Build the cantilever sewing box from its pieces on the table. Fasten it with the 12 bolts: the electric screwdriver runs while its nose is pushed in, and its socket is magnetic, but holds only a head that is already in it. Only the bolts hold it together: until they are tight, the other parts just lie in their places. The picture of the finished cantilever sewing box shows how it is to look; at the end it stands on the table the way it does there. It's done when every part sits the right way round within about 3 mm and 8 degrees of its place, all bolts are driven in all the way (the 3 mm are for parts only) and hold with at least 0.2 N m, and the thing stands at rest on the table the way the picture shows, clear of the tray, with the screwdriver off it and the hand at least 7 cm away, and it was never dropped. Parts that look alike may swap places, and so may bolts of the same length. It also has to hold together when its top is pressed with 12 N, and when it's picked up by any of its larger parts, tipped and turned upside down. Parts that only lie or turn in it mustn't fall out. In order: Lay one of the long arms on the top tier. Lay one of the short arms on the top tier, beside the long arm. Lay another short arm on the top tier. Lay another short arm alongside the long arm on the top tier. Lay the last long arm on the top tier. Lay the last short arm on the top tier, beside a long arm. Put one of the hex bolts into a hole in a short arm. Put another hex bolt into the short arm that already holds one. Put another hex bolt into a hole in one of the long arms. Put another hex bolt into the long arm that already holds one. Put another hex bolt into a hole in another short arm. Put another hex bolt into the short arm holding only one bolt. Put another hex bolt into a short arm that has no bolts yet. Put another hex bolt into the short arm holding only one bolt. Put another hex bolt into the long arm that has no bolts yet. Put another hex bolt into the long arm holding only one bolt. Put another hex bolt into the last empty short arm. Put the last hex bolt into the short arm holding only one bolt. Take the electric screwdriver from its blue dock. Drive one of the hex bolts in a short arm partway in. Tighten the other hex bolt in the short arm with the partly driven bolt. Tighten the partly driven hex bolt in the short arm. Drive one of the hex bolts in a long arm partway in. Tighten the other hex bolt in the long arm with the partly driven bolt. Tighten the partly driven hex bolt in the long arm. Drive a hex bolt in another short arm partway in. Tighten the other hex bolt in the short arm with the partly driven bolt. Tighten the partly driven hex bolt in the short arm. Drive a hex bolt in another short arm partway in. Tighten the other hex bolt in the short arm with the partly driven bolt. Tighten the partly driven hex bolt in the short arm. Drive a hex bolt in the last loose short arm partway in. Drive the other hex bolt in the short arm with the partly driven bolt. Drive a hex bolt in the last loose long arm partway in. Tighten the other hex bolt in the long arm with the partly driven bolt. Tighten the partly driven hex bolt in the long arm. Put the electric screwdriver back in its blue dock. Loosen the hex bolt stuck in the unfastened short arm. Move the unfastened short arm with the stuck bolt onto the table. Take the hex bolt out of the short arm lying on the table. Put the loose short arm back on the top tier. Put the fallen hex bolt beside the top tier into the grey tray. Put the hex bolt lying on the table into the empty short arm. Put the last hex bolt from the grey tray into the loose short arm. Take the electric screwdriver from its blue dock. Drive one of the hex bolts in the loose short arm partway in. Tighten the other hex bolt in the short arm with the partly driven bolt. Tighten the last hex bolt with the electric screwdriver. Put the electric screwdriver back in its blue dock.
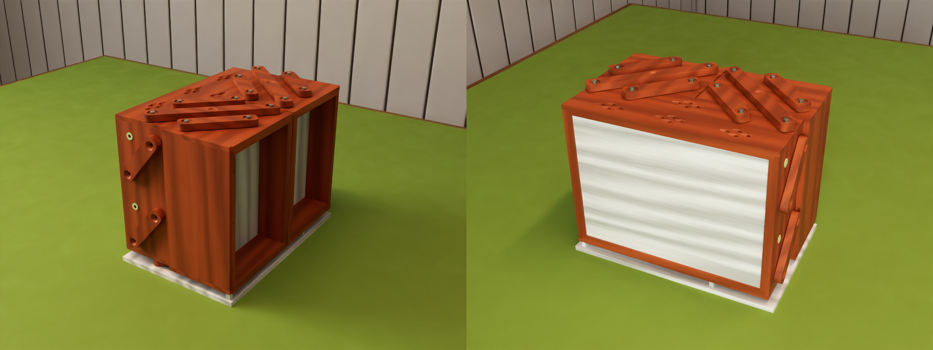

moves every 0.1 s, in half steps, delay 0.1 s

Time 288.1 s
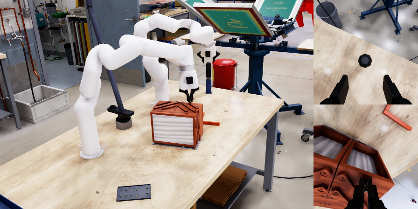C523 R533673667506598482599496512006e432596636 L578663814508587549598501482063e468591771

hold
hold
hold
hold
R500500500500500500508
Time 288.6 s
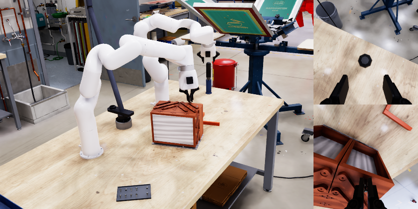C523 R533673667506598482599496512006e432596636 L578663814508587549598501482063e468591771

hold
hold
hold
R500498500
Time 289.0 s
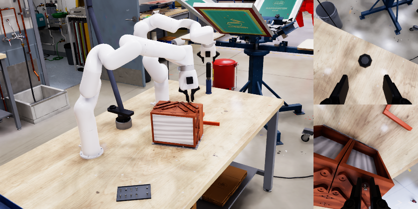C523 R533673667506598482599496512014e432596636 L578663814508587549598501482063e468591771

R500492500
R500482500
R498470496
R492462483
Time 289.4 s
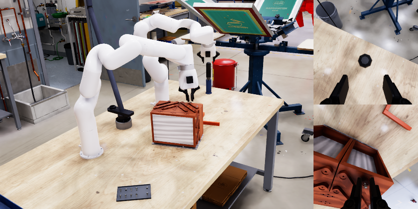C523 R533672667506598482599496512014e432596636 L578663814508587549598501482063e468591771

R479456452500502498500
R464460421500504500512
R457472404
R450486400506502501500
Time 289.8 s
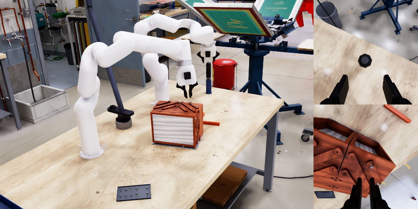C523 R529663659507598481599495511014e424592635 L578663814508587549598501482063e468591771

R450502402512502503500
R452514398518504502500
R450528402524502504500
R453528406526502503500
